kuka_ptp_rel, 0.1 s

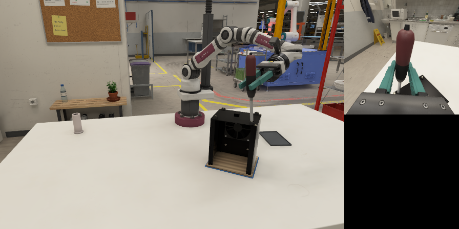R joints -28 46 61 -102 108 -100, 537 35 330, 35 -86 -37, -94 -34 -10, 31. Camera 1206 -345 497, -92 19 -34, 20 98 -1

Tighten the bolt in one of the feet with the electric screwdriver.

PTP_REL {A1 0.03, A2 0.02, A3 -0.39, A4 -0.08, A5 0.16, A6 -0.43}
GRIP(0.0)
